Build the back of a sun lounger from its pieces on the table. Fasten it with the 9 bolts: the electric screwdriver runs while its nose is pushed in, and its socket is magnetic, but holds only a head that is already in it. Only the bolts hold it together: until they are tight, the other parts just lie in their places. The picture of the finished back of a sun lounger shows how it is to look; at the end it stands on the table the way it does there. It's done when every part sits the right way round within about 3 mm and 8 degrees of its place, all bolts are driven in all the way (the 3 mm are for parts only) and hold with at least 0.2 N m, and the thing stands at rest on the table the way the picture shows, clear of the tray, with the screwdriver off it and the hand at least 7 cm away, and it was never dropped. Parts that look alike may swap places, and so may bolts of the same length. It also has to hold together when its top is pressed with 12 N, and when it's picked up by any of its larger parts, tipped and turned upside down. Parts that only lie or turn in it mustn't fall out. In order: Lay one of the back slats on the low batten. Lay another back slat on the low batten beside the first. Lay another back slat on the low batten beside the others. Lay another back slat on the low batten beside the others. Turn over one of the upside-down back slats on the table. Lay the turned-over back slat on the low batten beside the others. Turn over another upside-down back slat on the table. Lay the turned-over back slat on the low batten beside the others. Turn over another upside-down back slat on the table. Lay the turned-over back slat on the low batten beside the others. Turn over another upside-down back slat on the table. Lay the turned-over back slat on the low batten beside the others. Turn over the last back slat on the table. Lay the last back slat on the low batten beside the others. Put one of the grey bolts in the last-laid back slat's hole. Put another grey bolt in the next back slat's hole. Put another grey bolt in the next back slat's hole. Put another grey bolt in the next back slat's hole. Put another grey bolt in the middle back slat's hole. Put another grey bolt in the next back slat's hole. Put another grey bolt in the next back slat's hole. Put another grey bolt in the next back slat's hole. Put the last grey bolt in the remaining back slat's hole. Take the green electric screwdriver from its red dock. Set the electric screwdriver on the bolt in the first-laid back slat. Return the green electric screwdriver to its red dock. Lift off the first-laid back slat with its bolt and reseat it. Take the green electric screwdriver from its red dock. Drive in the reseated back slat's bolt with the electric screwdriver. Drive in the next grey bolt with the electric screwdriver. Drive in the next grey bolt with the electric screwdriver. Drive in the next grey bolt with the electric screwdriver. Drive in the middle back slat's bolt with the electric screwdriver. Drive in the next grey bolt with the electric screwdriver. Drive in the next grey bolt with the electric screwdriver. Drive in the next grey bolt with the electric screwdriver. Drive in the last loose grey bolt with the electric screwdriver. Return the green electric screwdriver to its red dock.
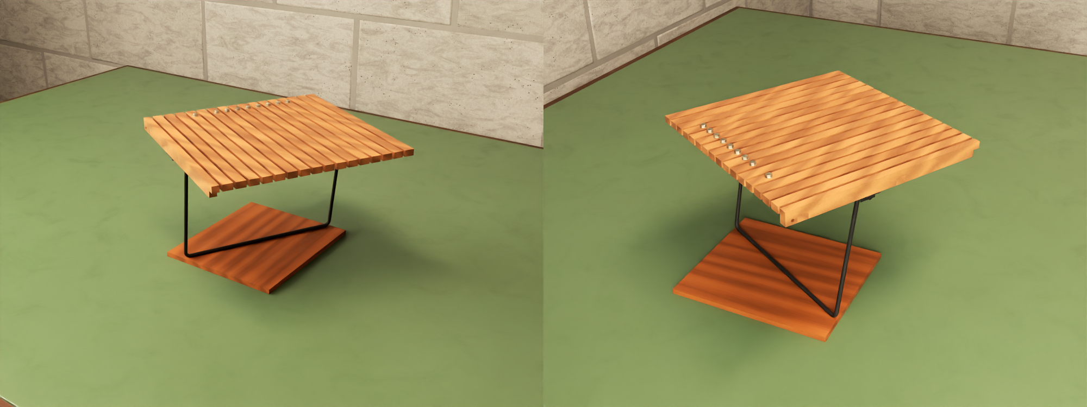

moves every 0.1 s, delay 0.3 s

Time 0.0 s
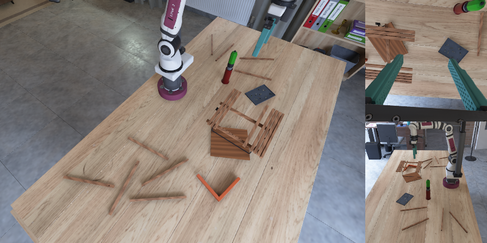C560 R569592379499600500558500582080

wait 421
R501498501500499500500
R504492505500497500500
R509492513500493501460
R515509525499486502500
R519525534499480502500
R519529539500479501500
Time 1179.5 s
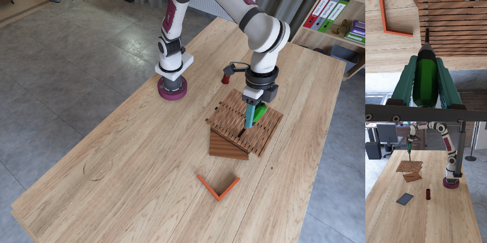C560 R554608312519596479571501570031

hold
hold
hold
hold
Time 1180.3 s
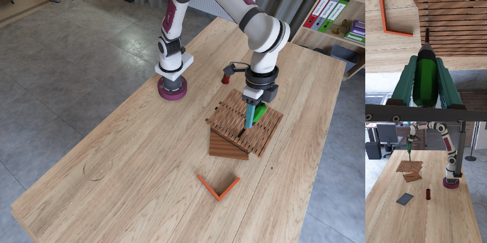C560 R554608312519596479571501570031

hold
hold
hold
hold
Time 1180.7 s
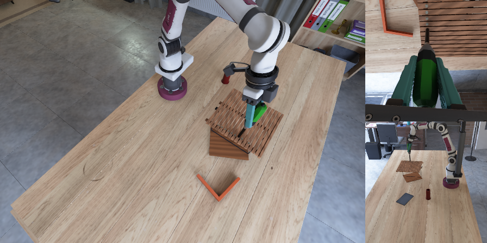C560 R554608312519596479571501570031

hold
hold
hold
hold
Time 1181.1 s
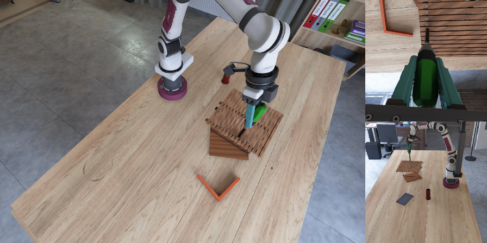C560 R554608312519596479571501570031

hold
hold
hold
hold
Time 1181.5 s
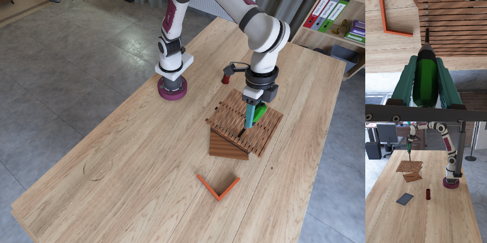C560 R554608312519596479571501570031

hold
hold
hold
hold
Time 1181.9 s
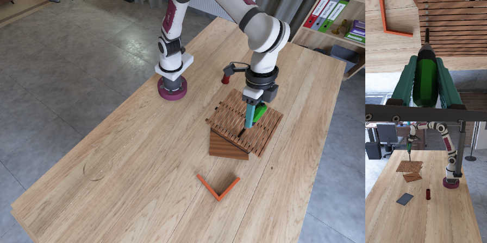C560 R554608312519596479571501570031

hold
hold
hold
hold
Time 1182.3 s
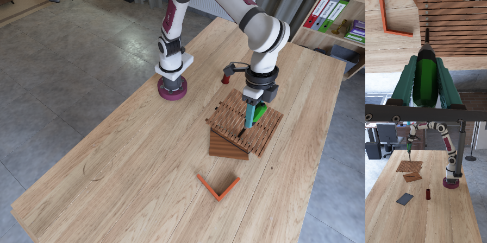C560 R554608312519596479571501570031

hold
hold
hold
hold
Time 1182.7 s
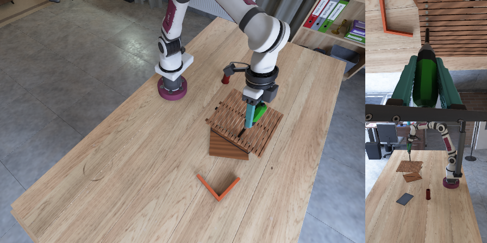C560 R554608312519596479571501570031

hold
hold
hold
hold
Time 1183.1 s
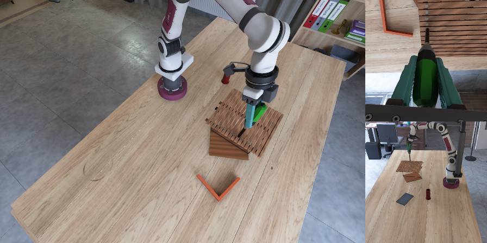C560 R554608312519596479571501570031

hold
hold
hold
hold
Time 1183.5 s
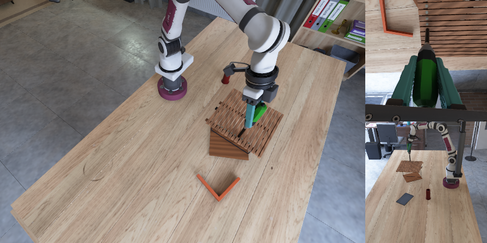C560 R554608312519596479571501570031

hold
hold
hold
hold
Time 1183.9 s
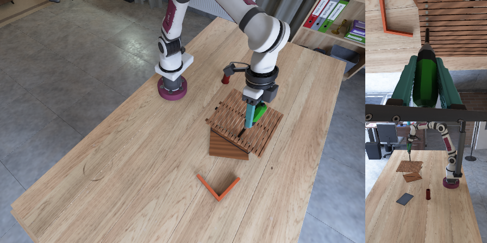C560 R554608312519596479571501570031

hold
hold
hold
hold
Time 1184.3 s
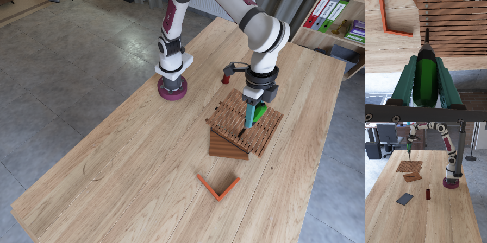C560 R554608312519596479571501570031

hold
hold
hold
hold
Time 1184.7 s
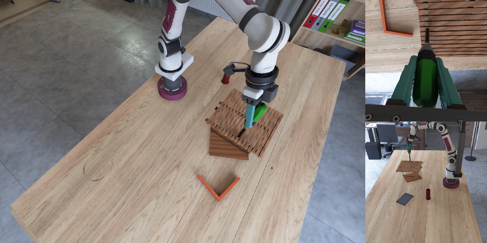C560 R554608312519596479571501570031

hold
hold
hold
hold
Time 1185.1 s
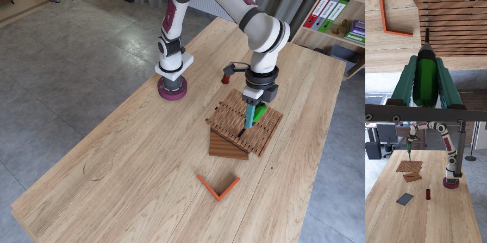C560 R554608312519596479571501570031

hold
hold
hold
hold
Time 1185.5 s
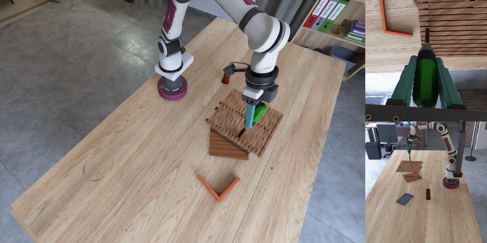C560 R554608312519596479571501570031

hold
hold
hold
hold
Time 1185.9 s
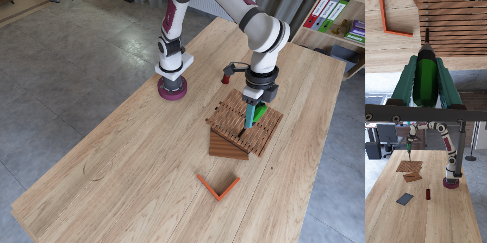C560 R554608312519596479571501570031

hold
hold
hold
hold
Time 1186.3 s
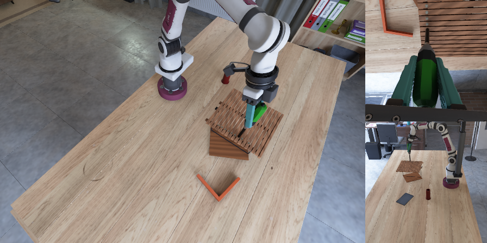C560 R554608312519596479571501570031

hold
hold
hold
hold
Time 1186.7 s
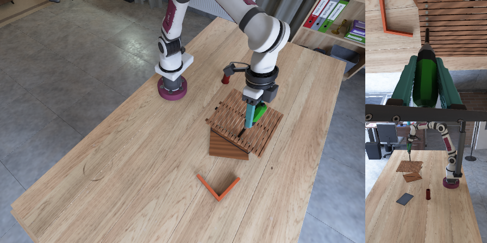C560 R554608312519596479571501570031

hold
hold
hold
hold
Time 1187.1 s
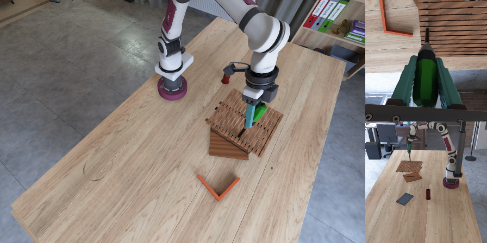C560 R554608312519596479571501570031

hold
hold
hold
hold
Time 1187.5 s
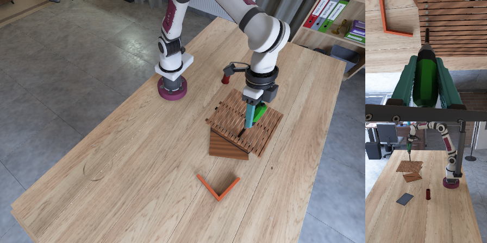C560 R554608312519596479571501570031

hold
hold
hold
hold
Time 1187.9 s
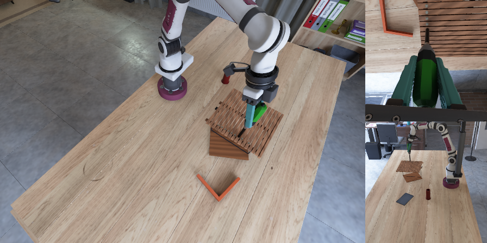C560 R554608312519596479571501570031

hold
hold
hold
hold
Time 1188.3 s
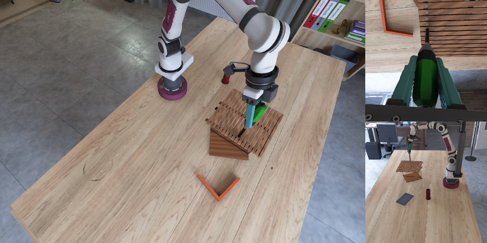C560 R554608312519596479571501570031

hold
hold
hold
hold
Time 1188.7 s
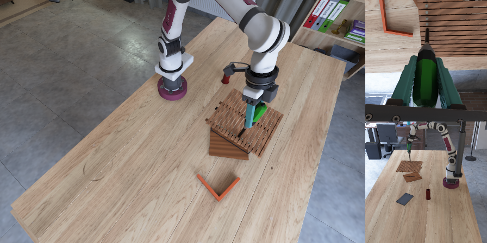C560 R554608312519596479571501570031

hold
hold
hold
hold
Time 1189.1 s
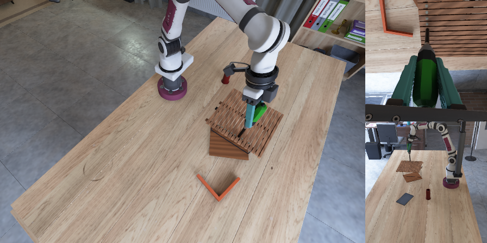C560 R554608312519596479571501570031

hold
hold
hold
hold
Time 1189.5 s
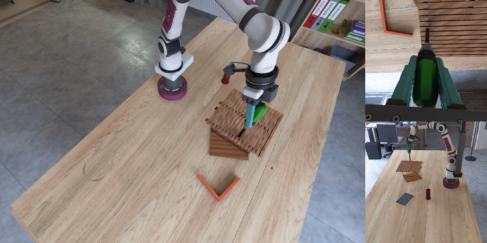C560 R554608312519596479571501570031

R500500500
R500502500
R500503500
R500504500
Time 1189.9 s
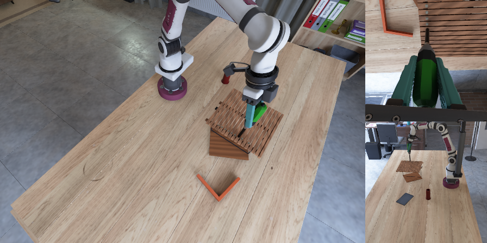C560 R554608312519596479571501570031

R501504500
R501505500
hold
hold
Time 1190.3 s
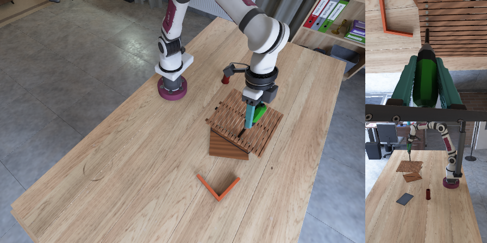C560 R554609312519596479571501570031

hold
R500504500
hold
hold
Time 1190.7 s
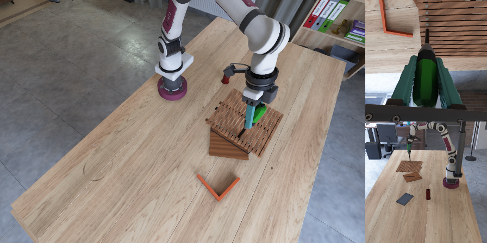C560 R554609312519596479571501570031

hold
hold
R500504500
hold
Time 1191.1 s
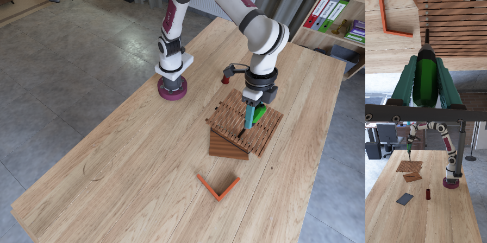C560 R554609312519596479571501570031

hold
R500504500
hold
hold
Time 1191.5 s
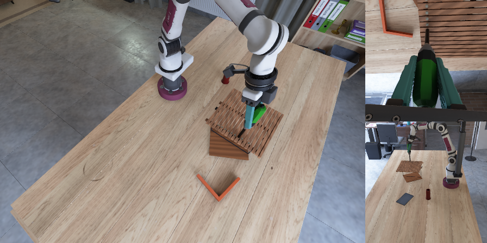C560 R554609312519596480571501570031

hold
hold
R500504500
hold
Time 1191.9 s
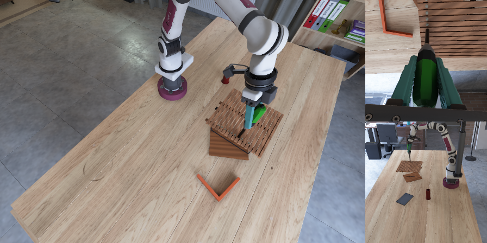C560 R554610312519596480571501570031

R500504500
hold
hold
hold
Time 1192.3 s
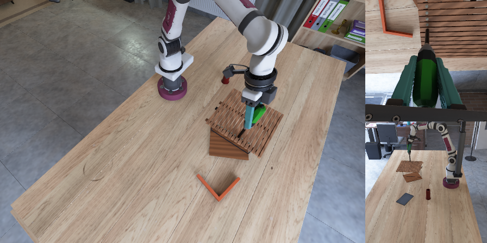C560 R554610312520596480571501570031

R500504500
hold
R500504500
hold
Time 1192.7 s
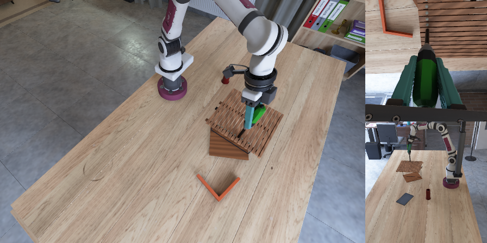C560 R554610312520596480571501570031

R501504500
hold
hold
R500504500
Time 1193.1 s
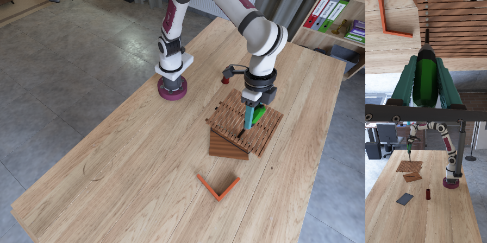C560 R554610312520596480571501570031

hold
R500504500
hold
R500505500
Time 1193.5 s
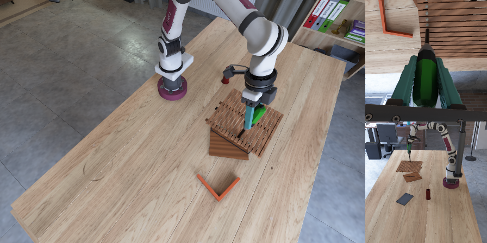C560 R554610312519596480571501570031

hold
hold
hold
hold
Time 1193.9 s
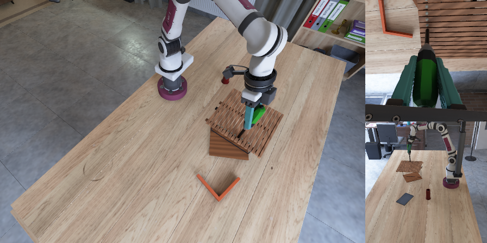C560 R554611312519596480571501570031

hold
hold
hold
hold
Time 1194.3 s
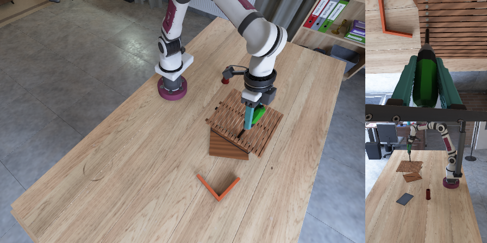C560 R554611312520596480570501571031

hold
hold
hold
hold
